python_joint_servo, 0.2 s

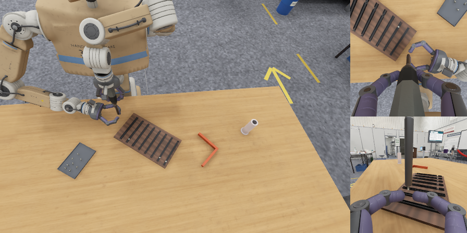R joints 30 37 -83 111 11 3 126, 319 30 839, 36 93 -5, 93 -36 -4, 11, tips 0 -14 130, 0 14 130. L joints 133 -6 -104 94 -68 41 -81, 318 23 991, -4 2 -100, -5 -100 -2, 23, tips 0 19 145, 0 -21 146. Torso joints 427. Base. Camera 785 117 1637, -46 21 -86, 20 97 12
right.servo_j([0.525, 0.651, -1.452, 1.938, 0.190, 0.051, 2.191])
right.gripper.move(0.011)
right.move_thumb(0.000, -0.014, 0.130)
right.move_index(0.000, 0.014, 0.130)
left.servo_j([2.329, -0.105, -1.824, 1.636, -1.187, 0.723, -1.414])
left.gripper.move(0.023)
left.move_thumb(0.000, 0.019, 0.145)
left.move_index(0.000, -0.021, 0.146)
torso.move(0.427)
base.move(0.000, 0.000, 0.000)

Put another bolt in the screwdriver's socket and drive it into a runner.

right.servo_j([0.525, 0.652, -1.452, 1.938, 0.190, 0.052, 2.191])
right.gripper.move(0.012)
left.servo_j([2.331, -0.105, -1.824, 1.634, -1.188, 0.725, -1.416])
left.gripper.move(0.008)
left.move_thumb(0.000, -0.002, 0.136)
left.move_index(0.000, 0.014, 0.129)
